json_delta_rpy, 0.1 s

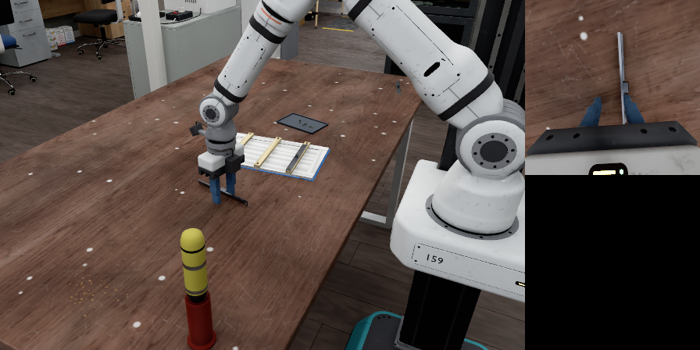R 99 -535 22, 0 0 -100, -98 20 0, 40. Base. Camera 856 -45 603, -77 -39 -51, -45 89 0

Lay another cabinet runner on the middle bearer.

{"arm": {"position": {"x": 0.4, "y": -1.6, "z": 1.9}}}
